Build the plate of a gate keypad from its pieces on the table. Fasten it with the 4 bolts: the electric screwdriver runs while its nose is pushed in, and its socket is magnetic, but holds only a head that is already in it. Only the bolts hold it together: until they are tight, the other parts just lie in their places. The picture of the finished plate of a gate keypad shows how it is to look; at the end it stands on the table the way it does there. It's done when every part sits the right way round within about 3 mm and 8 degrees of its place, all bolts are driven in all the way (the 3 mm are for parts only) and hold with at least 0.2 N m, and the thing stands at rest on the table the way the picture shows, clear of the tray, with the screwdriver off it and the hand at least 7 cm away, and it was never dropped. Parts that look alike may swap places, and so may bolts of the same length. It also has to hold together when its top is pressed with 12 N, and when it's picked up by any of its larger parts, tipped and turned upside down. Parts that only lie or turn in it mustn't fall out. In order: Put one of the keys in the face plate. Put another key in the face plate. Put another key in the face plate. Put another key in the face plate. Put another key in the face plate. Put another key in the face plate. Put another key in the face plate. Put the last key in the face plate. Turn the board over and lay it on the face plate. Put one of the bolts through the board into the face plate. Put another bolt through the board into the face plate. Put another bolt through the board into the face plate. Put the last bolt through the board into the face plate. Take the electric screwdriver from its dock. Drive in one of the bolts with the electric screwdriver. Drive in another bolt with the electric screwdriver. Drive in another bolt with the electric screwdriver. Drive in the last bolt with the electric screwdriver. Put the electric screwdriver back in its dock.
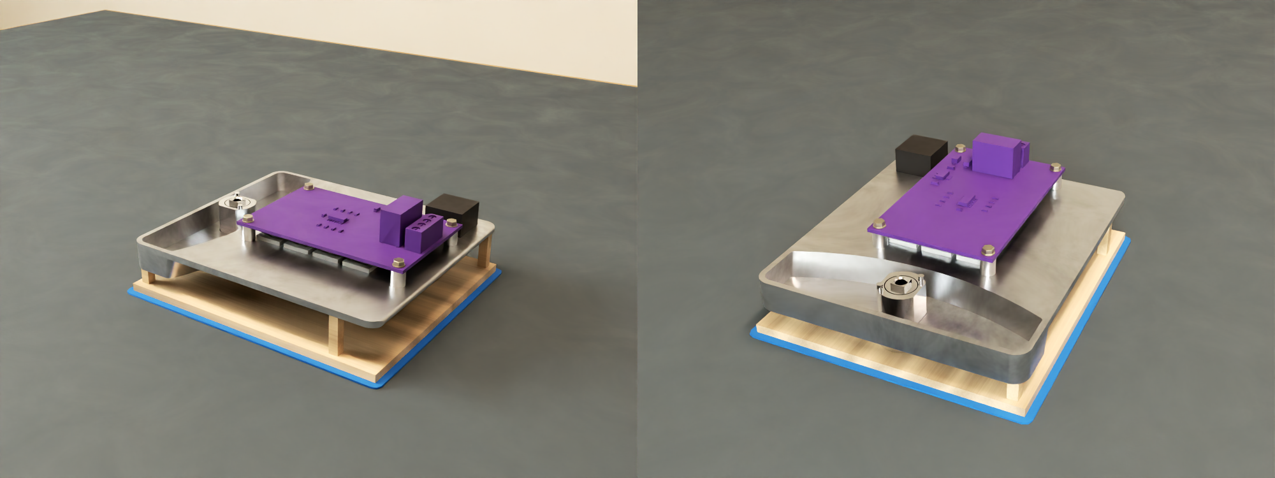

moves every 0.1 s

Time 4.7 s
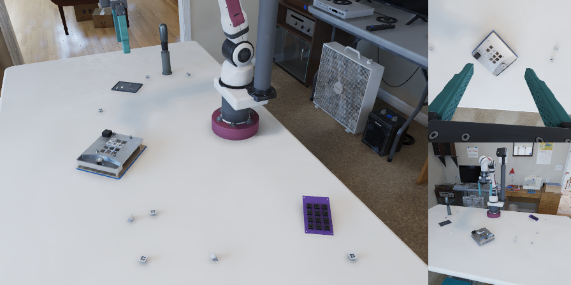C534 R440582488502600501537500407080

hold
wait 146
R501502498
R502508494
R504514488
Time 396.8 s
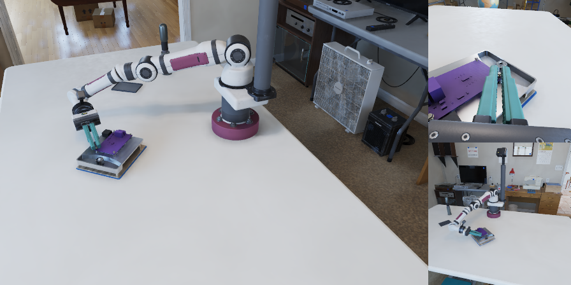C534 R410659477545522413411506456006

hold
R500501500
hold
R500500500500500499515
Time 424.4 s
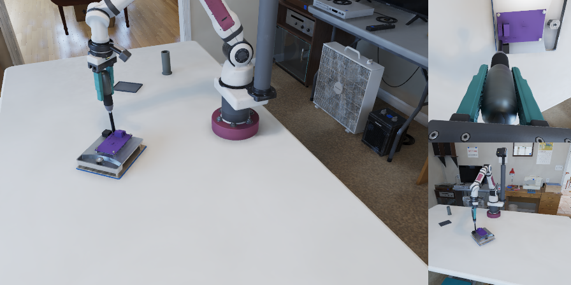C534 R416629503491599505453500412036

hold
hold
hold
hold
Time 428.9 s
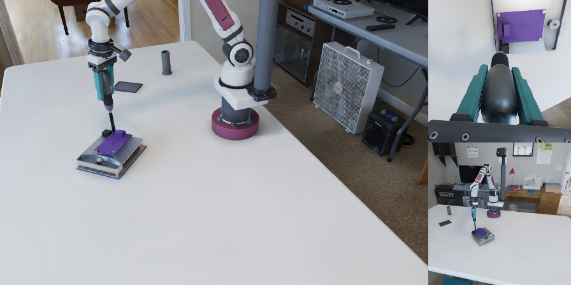C534 R416628503491599504453499412036

R501491500
R502487500
R505485498
R511486496
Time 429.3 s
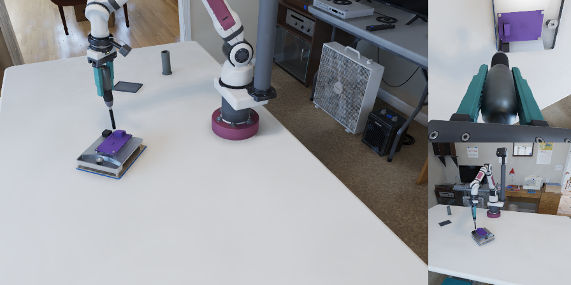C534 R417624503491599505453500412036

R520486493
R525489491
R525492491
R521495492
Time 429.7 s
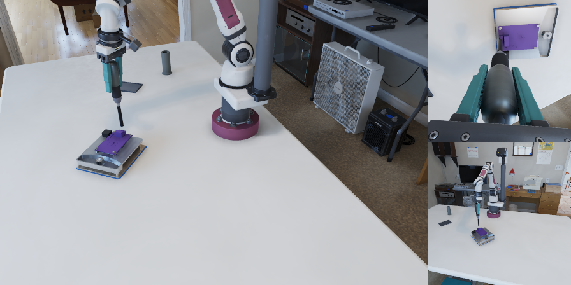C534 R426620500490599505453500412036

R516499494
R511502496
hold
hold
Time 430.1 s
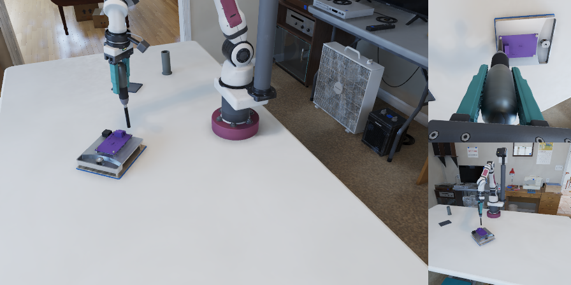C534 R430620498491599505453500412036

hold
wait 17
R501505501
R501512501
R501513501
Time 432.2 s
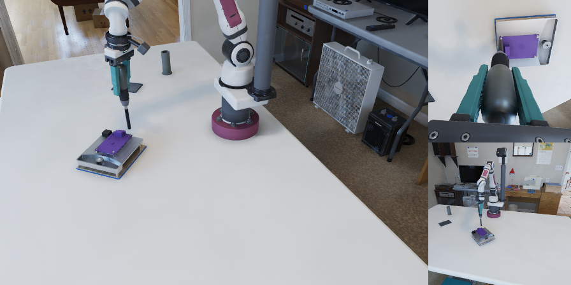C534 R431623499491599505453500412036

R500510500
R500507499
R499505499
R499503499
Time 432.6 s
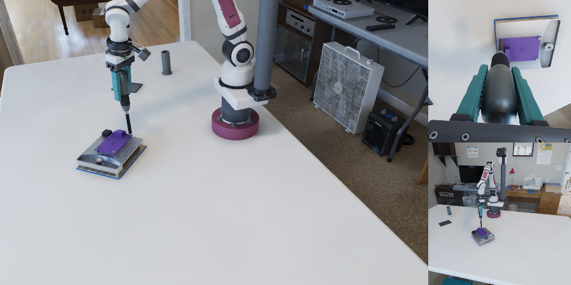C534 R430626498491599505453500412036

R500502499
R500503499
R500504500
R500504500
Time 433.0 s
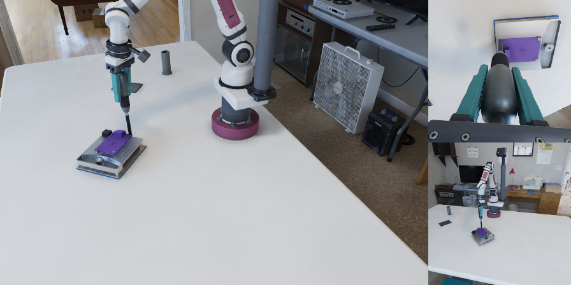C534 R430627498491600505453500412036

R500504500
R500504500
R500505500
hold
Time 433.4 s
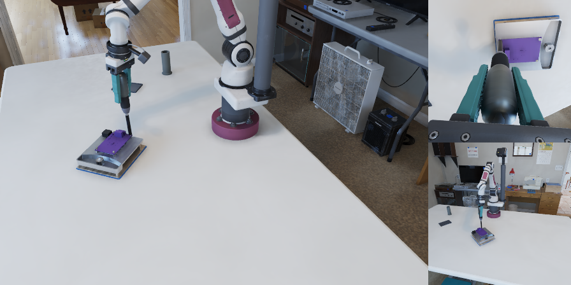C534 R430628498491599505453500412036

R500504501
hold
R500504501
R500504500
